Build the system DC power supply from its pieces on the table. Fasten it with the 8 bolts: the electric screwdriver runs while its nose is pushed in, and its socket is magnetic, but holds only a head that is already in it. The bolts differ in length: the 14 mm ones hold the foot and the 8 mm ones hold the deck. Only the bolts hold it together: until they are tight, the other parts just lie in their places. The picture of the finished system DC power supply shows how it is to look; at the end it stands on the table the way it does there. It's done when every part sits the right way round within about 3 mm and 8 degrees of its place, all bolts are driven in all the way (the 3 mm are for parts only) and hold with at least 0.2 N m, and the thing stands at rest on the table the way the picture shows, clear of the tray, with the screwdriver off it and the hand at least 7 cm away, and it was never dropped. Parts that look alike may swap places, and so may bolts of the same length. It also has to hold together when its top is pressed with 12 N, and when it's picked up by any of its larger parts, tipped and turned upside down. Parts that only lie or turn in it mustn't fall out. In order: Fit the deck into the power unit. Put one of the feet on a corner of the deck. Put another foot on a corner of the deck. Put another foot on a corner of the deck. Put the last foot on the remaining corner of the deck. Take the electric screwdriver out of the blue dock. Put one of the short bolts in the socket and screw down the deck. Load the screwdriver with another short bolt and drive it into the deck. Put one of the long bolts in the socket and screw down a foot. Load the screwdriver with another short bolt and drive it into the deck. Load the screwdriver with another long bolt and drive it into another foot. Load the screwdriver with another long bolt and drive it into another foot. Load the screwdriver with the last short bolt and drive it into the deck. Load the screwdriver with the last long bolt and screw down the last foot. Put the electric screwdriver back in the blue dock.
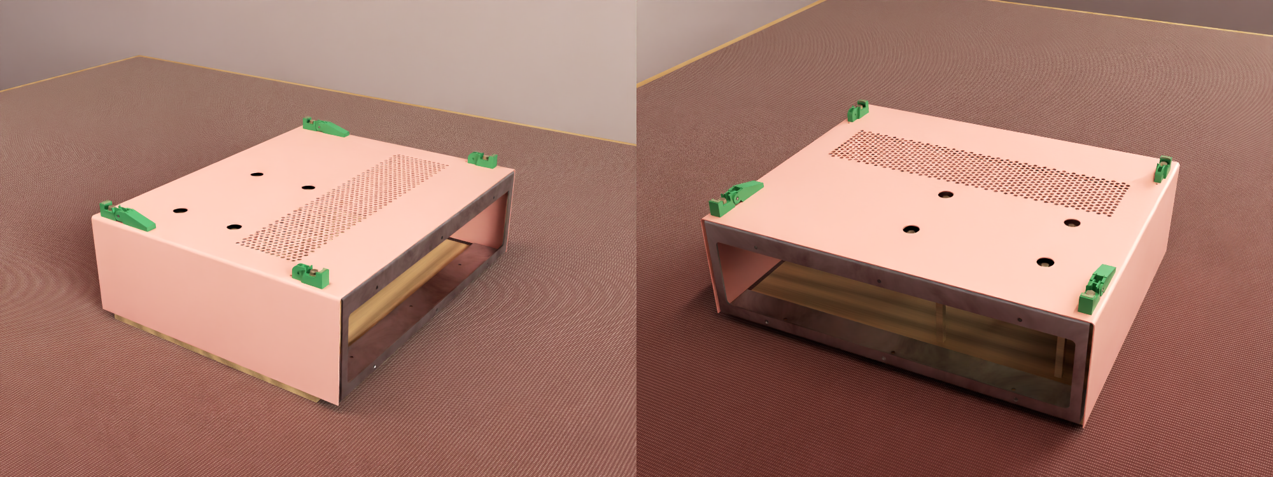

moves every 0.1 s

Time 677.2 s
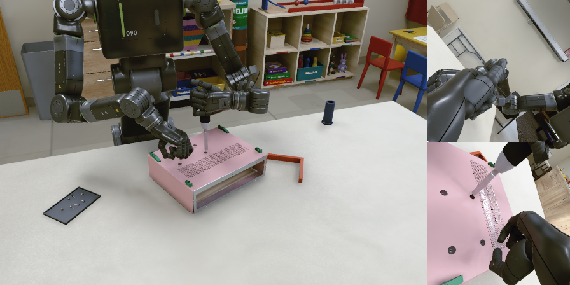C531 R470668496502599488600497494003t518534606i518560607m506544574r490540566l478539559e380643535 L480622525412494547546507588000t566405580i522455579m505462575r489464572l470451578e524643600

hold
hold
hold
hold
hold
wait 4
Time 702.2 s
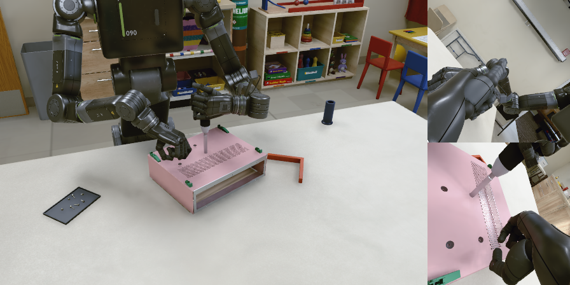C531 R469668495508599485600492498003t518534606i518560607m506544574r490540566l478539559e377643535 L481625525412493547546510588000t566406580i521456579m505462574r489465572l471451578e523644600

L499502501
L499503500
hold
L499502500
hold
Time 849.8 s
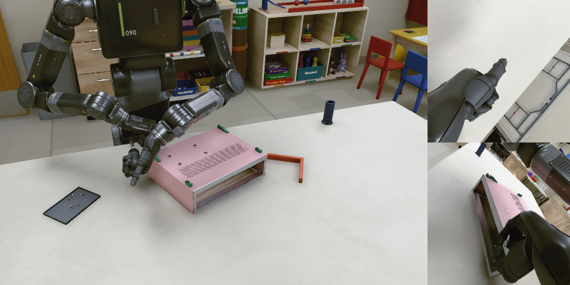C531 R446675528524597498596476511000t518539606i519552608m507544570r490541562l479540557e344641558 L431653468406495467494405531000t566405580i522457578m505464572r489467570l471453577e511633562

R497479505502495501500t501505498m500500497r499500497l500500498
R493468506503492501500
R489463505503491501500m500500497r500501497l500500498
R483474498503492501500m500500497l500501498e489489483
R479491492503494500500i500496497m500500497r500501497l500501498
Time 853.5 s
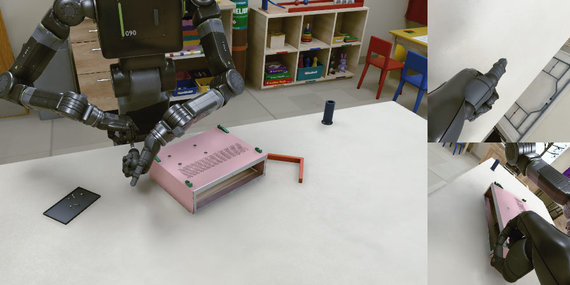C531 R428668521522597509593476527000t518540606i519552608m507545563r490543556l478542551e332631548 L431653468406495467494405531000t566405580i522457578m505464572r489467570l471453577e512634562

hold
hold
hold
hold
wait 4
R503499502
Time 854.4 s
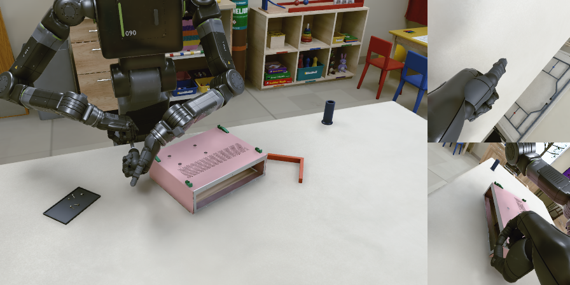C531 R428668521522597509593476527000t518540606i519552608m507545563r490543556l478542551e332631548 L431653468406495467494405531000t566405580i522457578m505464572r489467570l471453577e512634562

R505500502501500500500
R506499503
R506499503
R505499502500499500500
R504499500
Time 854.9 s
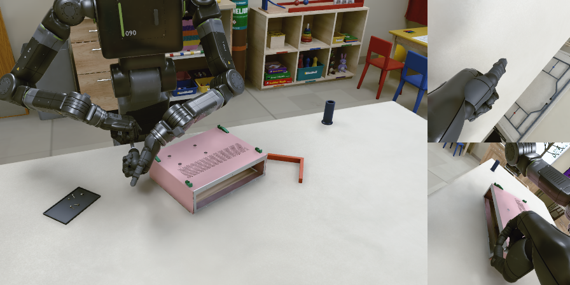C531 R430668522522597510593476527000t518540606i519552608m507545563r490543556l478542551e334632548 L431653468406495467494405531000t566405580i522457578m505464572r489467570l471453577e512634562

R503498499
hold
R501498500
hold
hold
R501499501
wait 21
R501499500
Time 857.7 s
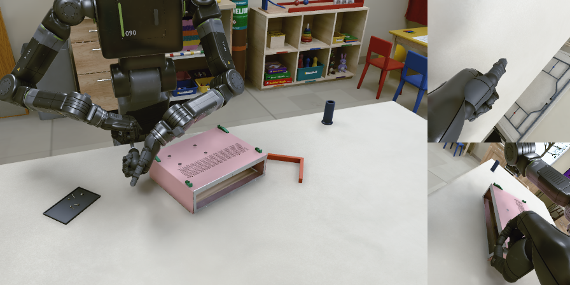C531 R431667521522597510593476528000t518540606i519552608m507545563r490543556l478542551e334632547 L431653468406495467494405531000t566405580i522457578m505464572r489467570l471453577e512634562

hold
R501499500
R502499500
R502498500
R501498500
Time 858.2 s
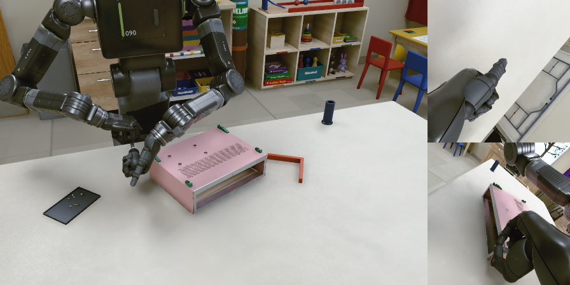C531 R431667521522597510593476528000t518540606i519552608m507545563r490543556l478542551e335632547 L431653468406495467494405532000t566405580i522457578m505464572r489467570l471453577e512634562

R500499500
R499500499
hold
R501501500
R502500500
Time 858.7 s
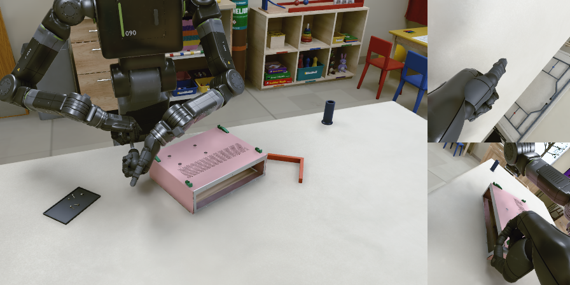C531 R431668520522597510593476528000t518540606i519552608m507545563r490543556l478542551e335632547 L431653468406495467494405532000t566405580i522457578m505464572r489467570l471453577e512633562

R503499501
R502497501t500505497
R501497501
R499497501
R498499500
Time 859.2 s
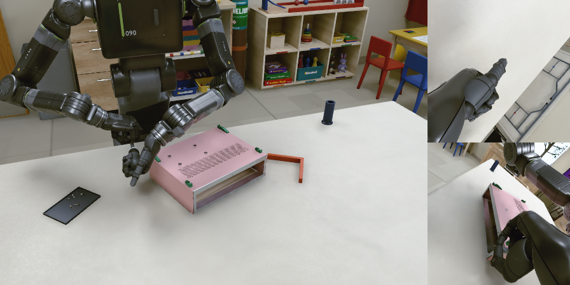C531 R431667520522597510593476528000t518540606i519552608m507545563r490543556l478542551e335632546 L431653468406495467494405531000t566405580i522457578m505464572r489467570l471453577e512633562

R499501500
R501502500
R503501500
R504498501
R503497502
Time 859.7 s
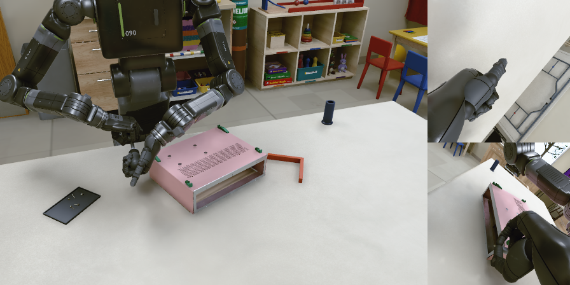C531 R431668520522597510593476528000t518540606i519552608m507545563r490543556l478542551e335632546 L431653468406495467494405532000t566405580i522457578m505464572r489467570l471453577e512634562

R501496502
R498497501
R497499500
hold
R501500500i501495497
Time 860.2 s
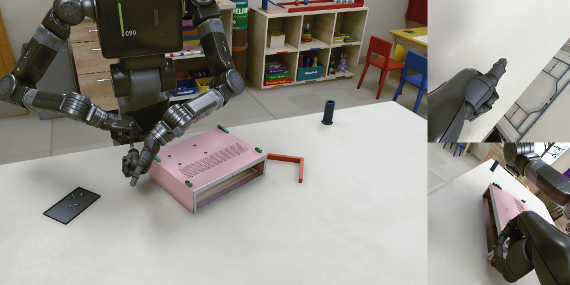C531 R430667520522597510593476528000t518540606i519552608m507545563r490543556l478542551e335632546 L431653468406495466494405531000t566405580i522457578m505464572r489467570l471453577e511634562

R503500501
hold
hold
hold
hold
Re489482483
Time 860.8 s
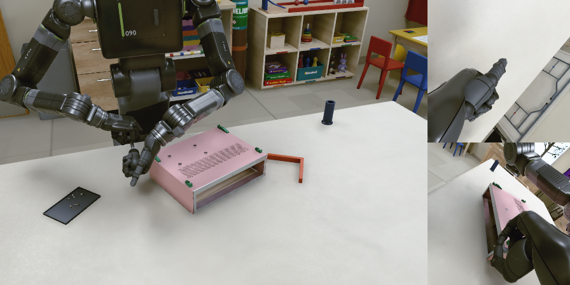C531 R431667520522597510593476528000t518540606i519552608m507545563r490543556l478542551e335632546 L431653468406495467494405532000t566405580i522457578m505464572r489467570l471453577e512633562

hold
R500499501
R501499503
R500499504
hold
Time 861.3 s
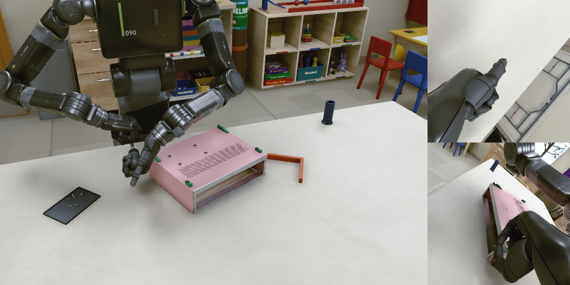C531 R431667521522597510593476527000t517540606i519552608m507545563r490543556l478542551e332628542 L431653468406495467494405531000t566405580i522457578m505464572r489467570l471453577e512633562

R500500503
hold
hold
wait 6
Rt501503498i501497498
Rt500501499i500499499
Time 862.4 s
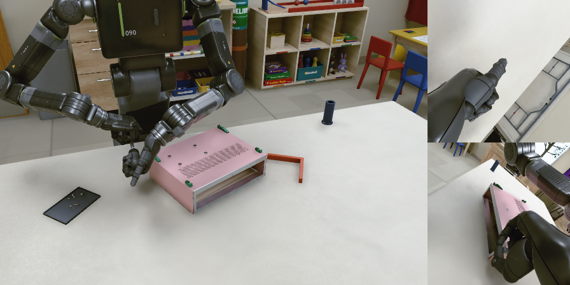C531 R431668521522597510593476528000t517540606i519552608m507545563r490543556l478542551e332628543 L431653468406495466494405531000t566405580i522457578m505464572r489467570l471453577e512633562

Rt500499500i500501500
Rt500498500i500502500
Rt500497500i500503500
Rt500497500i499503500
Rt500496500i499506500m500499505r500499502l501498502
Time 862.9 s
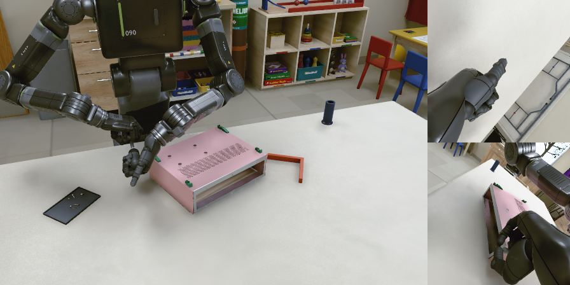C531 R431668521522597510593476528000t517536606i519555608m507545563r490543556l478542551e332628543 L431653468406495467494405532000t566405580i522457578m505464572r489467570l471453577e512633562

Rt500498500i499504500m500499506r500498506l501497503
Rt501499500m500500506r500499504l500498505
Rm499500506r500499503
Rm499500505r500500502l500500502
Rm500499504l501500502
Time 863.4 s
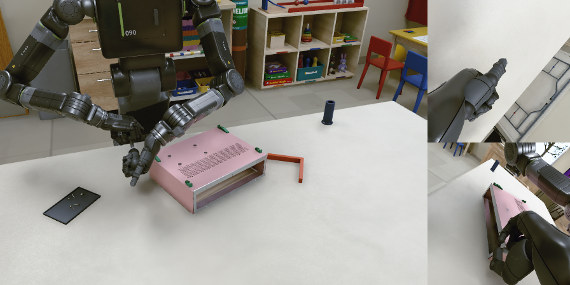C531 R431668521522597510593476528002t518535606i518559608m506544573r490541562l478539557e332628543 L431653468406495467494405531000t566405580i522457578m505464572r489467570l471453577e512633562

Rm500500502r500500502
Rm500500502r500500502
Rr500500502l500500502
Rr500500502
hold
Rr500499501
Rr500499501
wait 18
